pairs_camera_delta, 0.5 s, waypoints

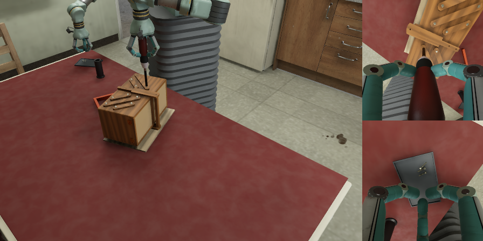R -591 -425 1803, 0 79 61, 80 -37 48, 12, tips 0 -14 133, 12 7 133, -12 7 133. L -145 -259 1174, 1 80 59, -85 32 -41, 25, tips 0 22 132, 18 -9 132, -17 -9 132. Base. Camera 835, -1 -79 -61

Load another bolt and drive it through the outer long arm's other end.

R: position x=+0 y=+0 z=+0 grip=+1 thumb thumb_x=+0 thumb_y=+0 thumb_z=+0 index index_x=+0 index_y=+0 index_z=+0 middle middle_x=+0 middle_y=+0 middle_z=+0 | L: position x=+0 y=+1 z=-2 rotation rx=+0.1 ry=+0.0 rz=+0.0 grip=-15 thumb thumb_x=+0 thumb_y=-15 thumb_z=-9 index index_x=-20 index_y=+12 index_z=-17 middle middle_x=+16 middle_y=+9 middle_z=-12 | base forward=+0 left=+0 turn_left=+0.0
